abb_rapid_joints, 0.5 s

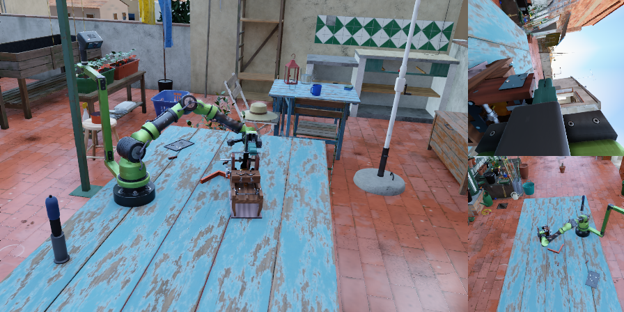R joints -14 60 -36 71 -89 115 -9, 420 -246 210, -52 -86 -1, 2 -2 100, 1. Camera -461 -1364 811, 53 75 -40, 83 -56 4
MoveAbsJ [-13.7,60.3,-35.9,71.5,-89.3,114.8,-8.7], vmax, fine, tool0;
g_MoveTo 1.0;

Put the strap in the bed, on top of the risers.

MoveAbsJ [-13.0,61.3,-34.9,72.0,-88.7,113.7,-6.5], vmax, fine, tool0;
g_MoveTo 0.0;
